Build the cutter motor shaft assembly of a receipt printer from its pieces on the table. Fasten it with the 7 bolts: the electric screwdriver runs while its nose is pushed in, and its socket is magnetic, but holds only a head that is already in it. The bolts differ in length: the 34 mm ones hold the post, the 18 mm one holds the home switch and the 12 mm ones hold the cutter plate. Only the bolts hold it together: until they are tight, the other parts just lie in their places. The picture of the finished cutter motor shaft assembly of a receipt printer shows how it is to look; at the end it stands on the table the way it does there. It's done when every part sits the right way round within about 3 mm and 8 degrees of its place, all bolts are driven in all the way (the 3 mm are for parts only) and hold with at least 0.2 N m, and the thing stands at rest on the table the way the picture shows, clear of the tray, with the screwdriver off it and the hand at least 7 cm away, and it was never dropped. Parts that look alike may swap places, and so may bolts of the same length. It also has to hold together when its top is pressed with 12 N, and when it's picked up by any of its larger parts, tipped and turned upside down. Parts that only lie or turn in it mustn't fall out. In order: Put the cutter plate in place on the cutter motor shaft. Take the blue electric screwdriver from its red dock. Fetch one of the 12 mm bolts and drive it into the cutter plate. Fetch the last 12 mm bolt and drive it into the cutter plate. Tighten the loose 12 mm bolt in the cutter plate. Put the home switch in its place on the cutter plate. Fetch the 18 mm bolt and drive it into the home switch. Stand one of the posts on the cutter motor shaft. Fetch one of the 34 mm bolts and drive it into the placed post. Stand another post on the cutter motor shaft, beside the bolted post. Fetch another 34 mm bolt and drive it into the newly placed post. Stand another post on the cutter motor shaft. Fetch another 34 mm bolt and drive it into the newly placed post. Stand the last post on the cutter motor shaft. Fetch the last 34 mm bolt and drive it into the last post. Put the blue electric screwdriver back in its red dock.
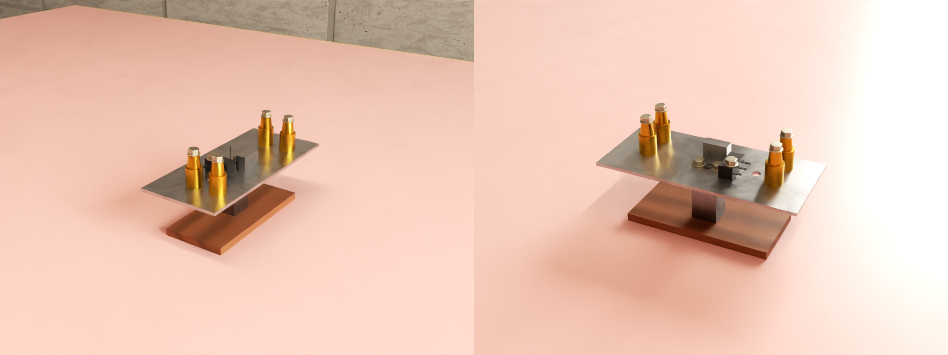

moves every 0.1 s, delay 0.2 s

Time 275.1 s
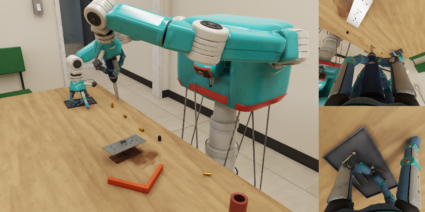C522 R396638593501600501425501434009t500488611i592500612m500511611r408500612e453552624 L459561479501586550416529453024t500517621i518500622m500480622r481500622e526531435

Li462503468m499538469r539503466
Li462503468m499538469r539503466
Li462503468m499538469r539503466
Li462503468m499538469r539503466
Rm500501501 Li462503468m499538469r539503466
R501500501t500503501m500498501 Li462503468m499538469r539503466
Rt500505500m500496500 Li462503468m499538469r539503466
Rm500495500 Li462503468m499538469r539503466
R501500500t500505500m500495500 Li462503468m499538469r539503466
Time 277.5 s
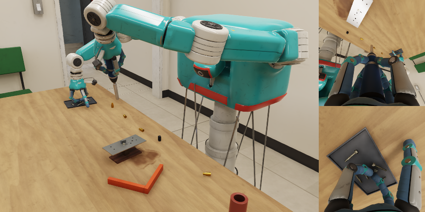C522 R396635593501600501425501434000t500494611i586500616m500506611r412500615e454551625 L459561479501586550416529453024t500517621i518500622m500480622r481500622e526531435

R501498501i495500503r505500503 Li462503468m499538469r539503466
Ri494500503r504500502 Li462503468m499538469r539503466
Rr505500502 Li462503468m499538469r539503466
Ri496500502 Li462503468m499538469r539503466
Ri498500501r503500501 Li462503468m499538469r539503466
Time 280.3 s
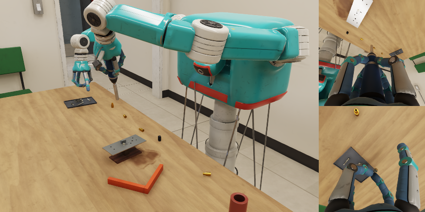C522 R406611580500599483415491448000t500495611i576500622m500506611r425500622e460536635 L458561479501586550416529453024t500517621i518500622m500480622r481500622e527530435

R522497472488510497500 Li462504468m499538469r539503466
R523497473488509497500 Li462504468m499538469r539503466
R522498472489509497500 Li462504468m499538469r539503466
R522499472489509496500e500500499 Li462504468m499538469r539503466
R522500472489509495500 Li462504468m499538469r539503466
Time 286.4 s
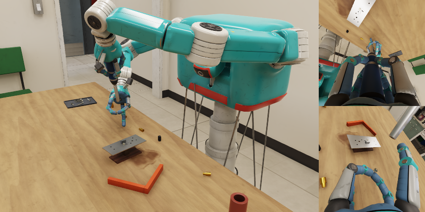C522 R457614508498550413403520514000t500495611i576500622m500506611r425500622e460573625 L459564480502586550421532448024t500517621i518500622m500480622r481500622e526532435

L501517509500488493500i462504468m499538469r539504466
L502512507500492495500i462504468m499538469r539504466
L501507505500496498500i462504467m499538468r539504466
L501502504i462504468m499538469r539504466
Li462504468m499538469r539504466
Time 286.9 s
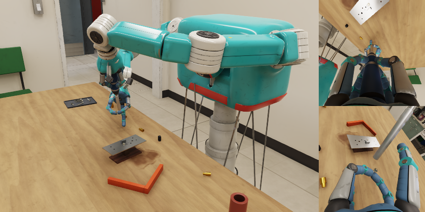C522 R457614508498550413403520514000t500495611i576500622m500506611r425500622e460573625 L459574484502587550438540433024t500517621i518500622m500480622r481500622e526537435

Li462504468m499538469r539504466
Li462504468m499538469r539504466
Li462504468m499538469r539504466
Rm500490491 Li462504468m499538469r539504466
Li462504468m499538469r539504466
Li462504468m499538469r539504466
Li462504468m499538469r539504466
Li462504468m499538469r539504466
Li462504468m499538469r539504466
Li462504468m499538469r539504466
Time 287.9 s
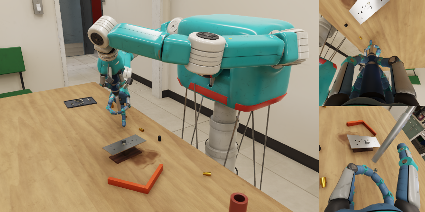C522 R457614508498550413403520514000t500495611i576500622m500506611r425500622e460573625 L459575485502587550438540433024t500517621i518500622m500480622r481500622e526538435

Li462504468m499538469r539504466
Li462504468m499538469r539504466
Li462504468m499538469r539504466
Li462504468m499538469r539504466
Li462504468m499538469r539504466
Li462504468m499538469r539504466
Li462504468m499538469r539504466
Li462504468m499538469r539504466
Li462504468m499538469r539504466
Li462504468m499538469r539504466
Li462504468m499538469r539504466
Li462504468m499538469r539504466
Li462504468m499538469r539504466
Li462504468m499538469r539504466
Li462504468m499538469r539504466
Li462504468m499538469r539504466
L498497501i462504468m499538469r539504466
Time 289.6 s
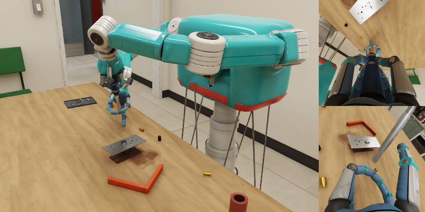C522 R457614508498550413403520514000t500495611i576500622m500506611r425500622e460573625 L459575485502587550438540433024t500517621i518500622m500480622r481500622e526538435

L495498503500499499500i462504468m499538469r539504466
L494499504i462504468m499538469r539504466
L495500504500499499500i462504468m499538469r539504466
L497500503500499500500i462504468m499538469r539504466
L499500502500499500500i462504468m499538469r539504466
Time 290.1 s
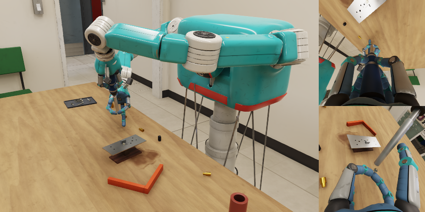C522 R457614508498550413403520514000t500495611i576500622m500506611r425500622e460573625 L456576486503587550439541432024t500517621i518500622m500480622r481500622e524538438

R501497501 L500500502i462504468m499538469r539504466
Li462504468m499538469r539504466
L501499501i462504468m499538469r539504466
L501500501i462504468m499538469r539504466
Li462504468m499538469r539504466
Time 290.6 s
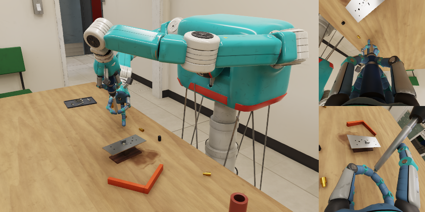C522 R457614508498550413403520514000t500495611i576500622m500506611r425500622e460573626 L456577487502586550440541432024t500517621i518500622m500480622r481500622e524538440

L501499501i462504468m499538469r539504466
Li462504468m499538469r539504466
L500498501i462504468m499538469r539504466
Li462504468m499538469r539504466
L500498502i462504468m499538469r539504466
L500498501i462504468m499538469r539504466
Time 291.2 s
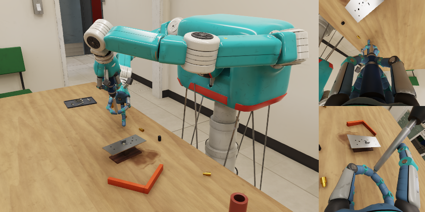C522 R457614508498550413403520514000t500495611i576500622m500506611r425500622e460573626 L455577487502586550440541432024t500517621i518500622m500480622r481500622e523539440

R501498500 L500497501t500472480i462504468m499538469r539504466
Rm500490492 L500497501500497499500t500472479i462504468m499538469r539504466
L500498501500494497500t500472480i462504468m499538469r539504466
Rt500505496m500493496 L500498500500492496500i462504468m499538469r539504466
L501497500499492496500i462504468m499538469r539504466
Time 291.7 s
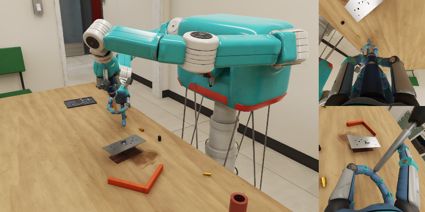C522 R457614508498550413403520514000t500495611i576500622m500504609r425500622e460573626 L455578488502586550441542431024t500517622i518500622m500480622r481500622e523538441

L501498500500501501500t500472479i462504468m499538469r539504466
Rt500505496 Li462504468m499538469r539504466
Rt500506496 Li462504467m499538468r539504466
Li462504468m499538469r539504466
L501497501t500472480i462504468m499538469r539504466
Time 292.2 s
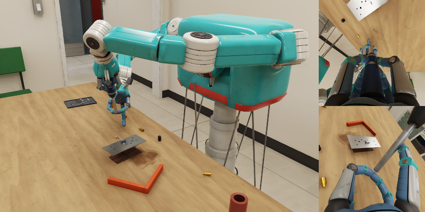C522 R457614508498550413403520514000t500495611i576500622m500504610r425500622e460573626 L455578488502586550446543428024t500517621i518500622m500480622r481500622e523539441

Li462504468m499538469r539504466
Li462504468m499538469r539504466
Li462504467m499538468r539504466
Lt500472479i462504467m499538468r539504466
Li462504468m499538469r539504466
Li462504468m499538469r539504466
Lt500472480i462504468m499538469r539504466
Li462504468m499538469r539504466
Li462504468m499538469r539504466
Li462504467m499538468r539504466
Li462504467m499538468r539504466
Li462504468m499538469r539504466
Li462504468m499538469r539504466
Li462504468m499538469r539504466
Li462504468m499538469r539504466
Li462504468m499538469r539504466
Li462504468m499538469r539504466
Lt500472479i462504468m499538469r539504466
Li462504468m499538469r539504466
Li462504468m499538469r539504466
Li462504468m499538469r539504466
Lt500472480i462504468m499538469r539504466
Li462504468m499538469r539504466
Li462504468m499538469r539504466
Li462504467m499538468r539504466
Li462504467m499538468r539504466
Li462504468m499538469r539504466
Li462504468m499538469r539504466
Li462504468m499538469r539504466
Li462504467m499538468r539504466
Li462504467m499538468r539504466
Li462504468m499538469r539504467
Li462504468m499538469r539504466
Li462504468m499538469r539504466
Li462504468m499538469r539504466
Li462504467m499538468r539504466
Li462504467m499538468r539504466
Li462504468m499538469r539504466
Li462504468m499538469r539504466
Li462504468m499538469r539504466
Li462504468m499538469r539504466
Li462504468m499538469r539504467
Li462504468m499538469r539504467
Li462504468m499538469r539504466
Li462504468m499538469r539504466
Li462504468m499538469r539504466
Li462504468m499538469r539504466
Li462504468m499538469r539504467
Li462504468m499538469r539504467
Li462504468m499538469r539504466
Li462504468m499538469r539504466
Li462504468m499538469r539504466
Li462504468m499538469r539504467
Li462504468m499538469r539504467
Li462504468m499538469r539504466
Li462504468m499538469r539504466
Li462504468m499538469r539504466
Li462504468m499538469r539504467
Li462504468m499538469r539504467
Li462504468m499538469r539504466
Li462504468m499538469r539504466
Li462504468m499538469r539504466
Li462504468m499538469r539504467
Li462504468m499538469r539504467
Li462504468m499538469r539504466
Li462504468m499538469r539504466
Li462504468m499538469r539504466
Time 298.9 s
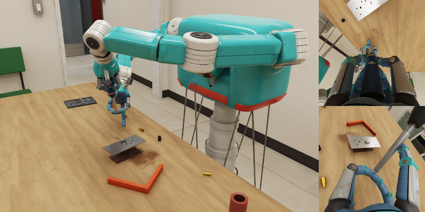C522 R457614508498550413403520514000t500496611i576500622m500504610r425500622e460573626 L455578488502586550446543428024t500517622i518500622m500480622r481500622e523539441

Li462504468m499538469r539504467
Li462504468m499538469r539504467
Li462504468m499538469r539504466
Li462504468m499538469r539504466
Li462504468m499538469r539504466
Li462504468m499538469r539504467
Li462504468m499538469r539504467
Li462504468m499538469r539504466
Li462504468m499538469r539504466
Li462504468m499538469r539504466
Li462504468m499538469r539504467
Li462504468m499538469r539504467
Li462504468m499538469r539504466
Li462504468m499538469r539504466
Li462504468m499538469r539504466
Li462504468m499538469r539504467
Li462504468m499538469r539504467
Li462504468m499538469r539504466
Li462504468m499538469r539504466
Li462504468m499538469r539504466
Li462504468m499538469r539504466
Li462504468m499538469r539504467
Li462504468m499538469r539504467
Li462504468m499538469r539504466
Li462504468m499538469r539504466
Li462504468m499538469r539504466
Li462504468m499538469r539504466
Li462504468m499538469r539504466
Li462504468m499538469r539504466
Li462504468m499538469r539504466
Li462504468m499538469r539504467
Li462504468m499538469r539504467
Li462504468m499538469r539504466
Li462504468m499538469r539504466
Li462504468m499538469r539504466
Li462504468m499538469r539504466
Li462504468m499538469r539504466
Li462504468m499538469r539504466
Li462504468m499538469r539504466
Li462504468m499538469r539504466
Li462504468m499538469r539504466
Li462504468m499538469r539504466
Li462504468m499538469r539504467
Li462504468m499538469r539504467
L501495499i462504468m499538469r539504466
L501490497i462504468m499538469r539504466
L501485494i462504468m499538469r539504466
L501481491i462504468m499538469r539504466
L501480490i462504468m499538469r539504466
L501484493i462504468m499538469r539504466
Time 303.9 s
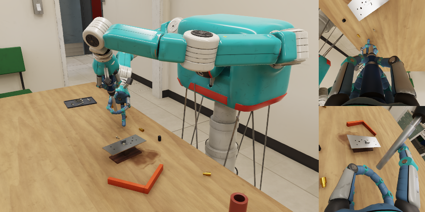C522 R457614508498550413403520514000t500496611i576500622m500504610r425500622e460573626 L455575486502586550446543428024t500517622i518500622m500480622r481500622e523537441

R501498500500499502500t500505496r499500500 L502489495i462504468m499538469r539504466
R501499500502496506500t500502497i507500496m500497497r493500496 L507494491498500500500i462504468m499538469r539504466
R501499500504493512500t500497499i514500492m500503500r488500494 L515496484497500500500i462504468m499538469r539504466
R501499499506488520500t500494500i516500490m500506501r485500491 L524495476495500500500i462504468m499538469r539504466
R502499498507483525500i513500491r486500491 L530492471493500500500i462504468m499538469r539504466
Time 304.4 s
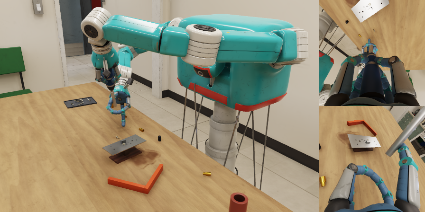C522 R457615508498551414402516512000t500496611i576500621m500504610r423500621e459573625 L456569482502587549446542427024t500517622i518500622m500480622r481500622e525534438

R501500498508480528500i510500492 L534492467492500500500i462504468m499538469r539504466
R502501498509479529500i506500495r493500494 L536494465492500500500i462504468m499538469r539504466
R502500498509478528500 L535494465491500500500i462504468m499538469r539504466
R502499498509477527500m500501500r498500498 L534493465491501500500i462504468m499538469r539504466
R501500499509476527500r498500498 L534493465492501500500i463504468m499538469r539504466
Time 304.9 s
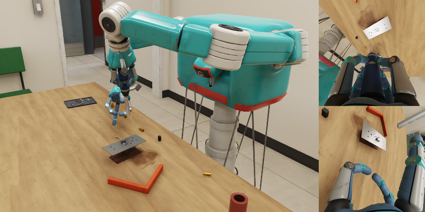C522 R457616507498561421406471480007t500490611i595500610m500510611r406500610e453564619 L471568465501593538446533422024t500517622i518500622m500480622r481500622e537531419

R502500499509475526500e489476481 L535493465492500500500t500472479i463504468m499538469r539504466
R502500498509475525500 L535492465492500500500i463504468m499538469r539504466
R502500498508474524500 L535492465492500500500i463504468m499538469r539504466
R502500498508473523500 L535494464491500500500i463504468m499538469r539504466
R502500498509472523500e493475476 L535495465491500500500i463504468m499538469r539504466
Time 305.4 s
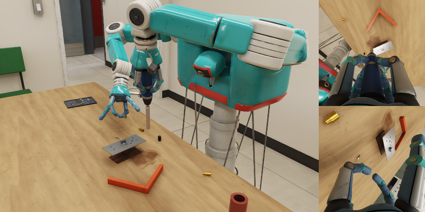C522 R457617506498573432450440437008t500490611i596500609m500511611r406500610e447552610 L490565445501597523446519418024t500517621i518500622m500480622r481500622e555526404

R502500498509471522500 L535495466492500500500i463504468m499538469r539504466
R502500498509471521500 L532495469492500500500i463504468m499538469r539504466
R502501498508471520500 L527495474493500500500i463505468m499538469r539504466
R501500498508470520500 L522495479495500500500i463505468m499538469r539504466
R502500498509469518500 L515495486497500500500i463505468m499538469r539504466
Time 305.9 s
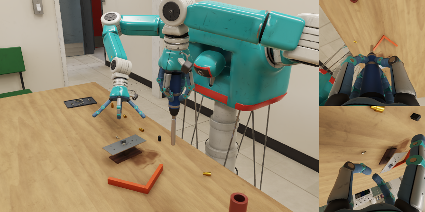C522 R458618505499583444516445418008t500490611i596500609m500511611r406500610e443539597 L508564425500600507446506416024t500517621i518500622m500480622r481500622e575523396

R503500498509468518500e502473469 L510496492498501499500i463505468m499538469r539504466
R502500498508468517500 L505497497i463505468m499538469r539504466
R502500498508467516500 L502497500499500500500i463505468m499538469r539504466
R502500498509467514500 Li463505468m499538469r539504466
R502499497509466513500 Li463505468m499538469r539504466
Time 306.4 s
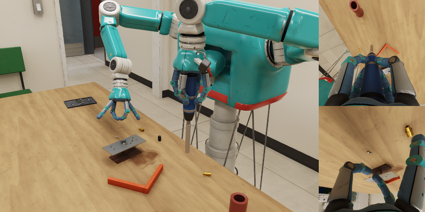C522 R459619504498590457575472440008t500490611i596500609m500511611r406500610e444526582 L516563418501600501445501416024t500517621i518500622m500480622r481500622e583522394

R501500498508466513500 Li463505468m499538469r539504466
R502501498508466512500 Li463505468m499538469r539504466
R502501498509465511500 Li463505468m499538469r539504466
R503500497508465509500 Li463505468m499538469r539504466
R502500498508465508500 Li463505468m499538469r539504466
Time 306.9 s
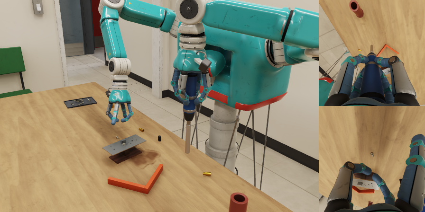C522 R460621503499596471600500495008t500490611i596500609m500511611r406500610e449516566 L516563418501600500445500416024t500517621i518500622m500480622r481500622e583522394

R502501498508464507500 Li463505468m499538469r539504466
R502501498508464506500 Li463505468m499538469r539504466
R502501498508463505500 Li463505468m499538469r539504466
R501502498508464504500 Li463505468m499538469r539504466
R502504498507466503500 Li463505468m499538469r539504466
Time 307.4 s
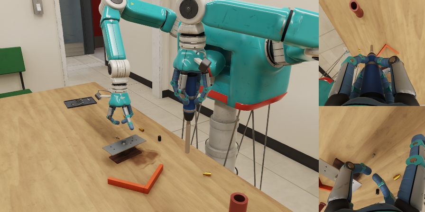C522 R461622502499599486580509559008t500490611i596500609m500511611r406500610e451517559 L516563418500600500445501416024t500517621i518500622m500480622r481500622e583522394

R502504498506470502500e502509490 Li463505468m499538469r539504466
R501505499505477501500 Li463505468m499538469r539504466
R501506499503485500500 Li463505468m499538469r539504466
R501507500502492500500 Li463505468m499538469r539504466
Li463505468m499538469r539504466
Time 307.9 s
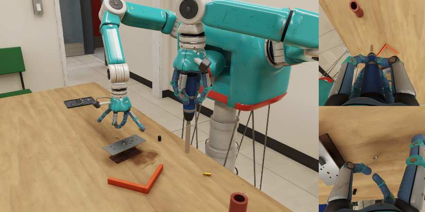C522 R461625501500600498534502594008t500490611i596500609m500511611r406500610e451522554 L516563418500600500445501416024t500517621i518500622m500480622r481500622e583522394

Li463505468m499538469r539504466
Li463505468m499538469r539504466
Li463505468m499538469r539504466
Li463505468m499538469r539504466
Li463505468m499538469r539504466
Li463505468m499538469r539504466
Li463505468m499538469r539504466
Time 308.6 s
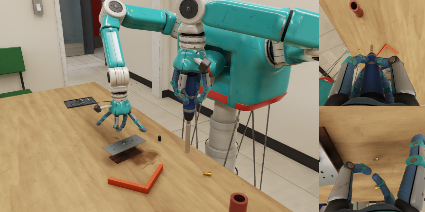C522 R461627501500600500527500596008t500490611i596500609m500511611r406500610e451525553 L516563418500600500445501416024t500517621i518500622m500480622r481500622e583522394

Li463505468m499538469r539504466
Li463505468m499538469r539504466
Li463505468m499538469r539504466
Li463505468m499538469r539504466
Li463505468m499538469r539504466
Li463505468m499538469r539504466
Li463505468m499538469r539504466
Li463505468m499538469r539504466
Li463505468m499538469r539504466
Li463505468m499538469r539504466
Li463505468m499538469r539504466
Li463505468m499538469r539504466
Li463505468m499538469r539504466
Li463505468m499538469r539504466
Li463505468m499538469r539504466
Li463505468m499538469r539504466
Li463505468m499538469r539504466
Li463505468m499538469r539504466
Li463505468m499538469r539505466
Li463505468m499538469r539505466
Li463505468m499538469r539505466
Li463505468m499538469r539505466
Li463505468m499538469r539505466
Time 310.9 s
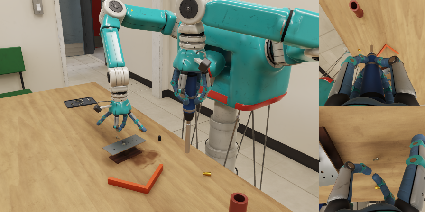C522 R461627501500600500527500596008t500490611i596500609m500511611r406500610e451525553 L516563418500600500445501416024t500517621i518500622m500480622r481500622e583522394

Li463505468m499538469r539505466
Li463505468m499538469r539505466
R499502500t500499500 Li463505468m499538469r539505466
R496509501499502500500 Li463505468m499538469r539505466
R494516502499503500500 Li463505468m499538469r539505466
R494519502500503500500e500514496 Li463505468m499538469r539505466
R495518501 Li463505468m499538469r539505466
R498513500500501501500 Li463505468m499538469r539505466
R500506500 Li463505468m499538469r539505466
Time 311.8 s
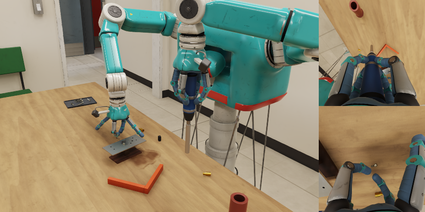C522 R459634502500600500531500595009t500489611i596500609m500511611r406500610e450530552 L515563418500600500445500416024t500517621i518500622m500480622r481500622e583523394

Li463505468m499538469r539505466
R501500501 Li463505468m499538469r539505466
Li463505468m499538469r539505466
Li463505468m499538469r539505466
Li463505468m499538469r539505466
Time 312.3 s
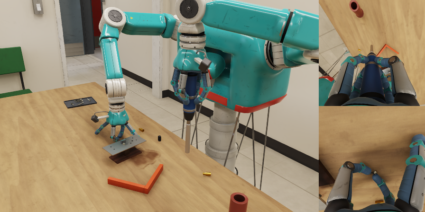C522 R458638501499600500532500595009t500489611i596500609m500511611r406500610e451533551 L516563418500600500445500416024t500517621i518500622m500480622r481500622e583523394

R500499501 Li463505468m499538469r539505466
Li463505468m499538469r539505466
Li463505468m499538469r539505466
Li463505468m499538469r539505466
Li463505468m499538469r539505466
Rt500500501m500501501 Li463505468m499538469r539505466
Li463505468m499538469r539505466
Li463505468m499538469r539505466
Li463505468m499538469r539505466
Li463505468m499538469r539505466
Li463505468m499538469r539505466
R501500501 Li463505468m499538469r539505466
Rt500505500m500495500 Li463505468m499538469r539505466
Li463505468m499538469r539505466
Rt500505500m500495500 Li463505468m499538469r539505466
Rt500505500m500495500 Li463505468m499538469r539505466
Rt500501499m500499499r498500498 Li463505468m498538469r539505466
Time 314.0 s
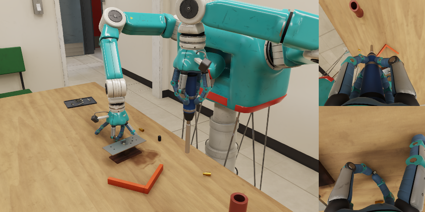C522 R458639502499600500532500595002t500492611i596500609m500508611r406500610e451533551 L516563418500600500445500416024t500517621i518500622m500480622r481500622e583523394

Rt500502498i498500502m500496497r499500499 Li463505468m498538469r539505466
Rt500502497i496500503m500495495r501500501 Li463505468m498538469r539505466
Rt500503498i495500504m500494497r502500502 Li463505468m498538469r539505466
Ri495500504m500495497r503500502 Li463505468m498538469r539505466
Ri495500503r503500503 Li463505468m498538469r539505466
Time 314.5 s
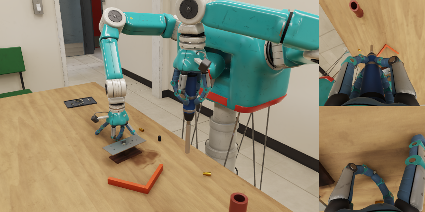C522 R458639502499600500532500595000t500494610i595500610m500506610r406500611e450533551 L516563418501600500445501416024t500517621i518500622m500480622r481500622e583523394

Ri495500504 Li463505468m498538469r539505466
R501497501r505500504 Li463505468m498538469r539505466
R501495501 Li463505468m498538469r539505466
R501493500t500504497i494500504m500494496 Li463505468m498538469r539505466
R501492500t500504497i494500504r504500503 Li463505468m498538469r539505466
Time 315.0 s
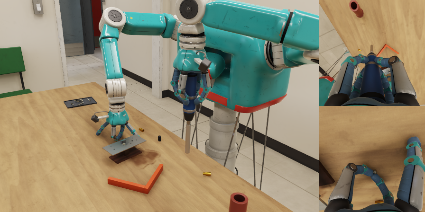C522 R458638502499600500532500595000t500494611i590500613m500506611r408500613e450533551 L516563418501600500445501416024t500517621i518500622m500480622r481500622e583523394

R500491500t500505497i494500504m500492495r503500502 Li463505468m498538469r539505466
R500492500t500505496i494500503m500492494r504500502 Li463505468m498538469r539505466
Ri494500503r504500502 Li463505468m498538469r539505466
Ri495500503r505500503 Li463505468m498538469r539505466
Ri495500502r506500503 Li463505468m498538469r539505466
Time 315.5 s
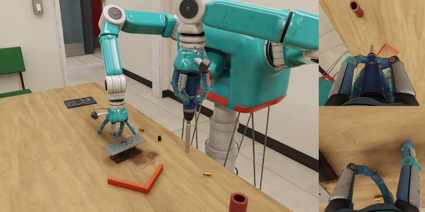C522 R458635502499600500532500595000t500495611i582500619m500506611r415500617e450530553 L516563418500600500445501416024t500517621i518500622m500480622r481500622e583523394

Ri496500502r506500503 Li463505468m498538469r539505466
Li463505468m498538469r539505466
Rr505500502 Li463505468m498538469r539505466
Li463505468m498538469r539505466
Li463505468m498538469r539505466
Li463505468m498538469r539505466
Li463505468m498538469r539505466
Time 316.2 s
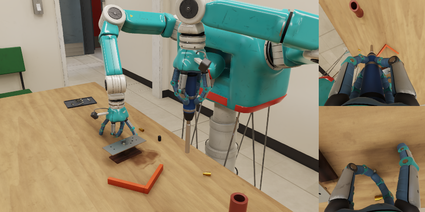C522 R458635502499600500532500595000t500495611i576500622m500506611r425500621e450530553 L516563418500600500445501416024t500517622i518500622m500480622r481500622e583523394

Li463505468m498538469r539505466
Li463505468m498538469r539505466
Li463505468m498538469r539505466
Lt500472480i463505468m498538469r539505466
Li463505468m498538469r539505466
Li463505468m498538469r539505466
Li463505468m498538469r539505466
Li463505468m498538469r539505466
Li463505468m498538469r539505466
Li463505468m498538469r539505466
Li463505468m498538469r539505466
Li463505468m498538469r539505466
Li463505468m498538469r539505466
Li463505468m498538469r539505466
Li463505468m498538469r539505466
Li463505468m498538469r539505466
Li463505468m498538469r539505466
Li463505468m498538469r539505466
Li463505468m498538469r539505466
Li463505468m498538469r539505466
Li463505468m498538469r539505466
Li463505468m498538469r539505466
Li463505468m498538469r539505466
Li463505468m498538469r539505466
Li463505468m498538469r539505466
Li463505468m498538469r539505466
Li463505468m498538469r539505466
Li463505468m498538469r539505466
Li463505468m498538469r539505466
Li463505468m498538469r539505466
Li463505469m498538469r539505466
Li463505469m498538469r539505466
Li463505468m498538469r539505466
Li463505468m498538469r539505466
Li463505468m498538469r539505466
Li463505469m498538469r539505466
Li463505469m498538469r539505466
Li463505469m498538469r539505466
Li463505468m498538469r539505466
Li463505468m498538469r539505466
Li463505469m498538469r539505466
Li463505469m498538469r539505466
Li463505469m498538469r539505466
Li463505469m498538469r539505466
Li463505469m498538469r539505466
Li463505469m498538469r539505466
Li463505469m498538469r539505466
Li463505469m498538469r539505466
Li463505469m498538469r539505466
Li463505469m498538469r539505466
Li463505469m498538469r539505466
Li463505469m498538469r539505466
Li463505469m498538469r539505466
Li463505469m498538469r539505466
Li463505469m498538469r539505466
Li463505469m498538469r539505466
Rm500491493 Li463505469m498538469r539505466
Li463505469m498538469r539505466
Li463505469m498538469r539505466
Li463505469m498538469r539505466
Li463505469m498538469r539505466
Li463505469m498538469r539505466
Li463505469m498538469r539505466
Li463505469m498538469r539505466
Li463505469m498538469r539505466
Li463505469m498537469r539505466
Li463505469m498537469r539505466
Li463505469m498538469r539505466
Li463505469m498538469r539505466
Li463505469m498538469r539505466
Li463505469m498537469r539505466
Li463505469m498537469r539505466
Li463505469m498537469r539505466
Li463505469m498537469r539505466
Li463505469m498537469r539505466
Li463505469m498537469r539505466
Li463505469m498537469r539505466
Li463505469m498537469r539505466
Li463505469m498537469r539505466
Li463505469m498537469r539505466
Li463505469m498537469r539505466
Li463505469m498537469r539505466
Li463505469m498537469r539505466
Li463505469m498537469r539505466
Li463505469m498537469r539505466
Li463505469m498537469r539505466
Li463505469m498537469r539505466
Li463505469m498537469r539505466
Li463505469m498537469r539505466
Li463505469m498537469r539505466
Rt500505497 Li463505469m498537469r539505466
Li463505469m498537469r539505466
Li463505469m498537469r539505466
Li463505469m498537469r539505466
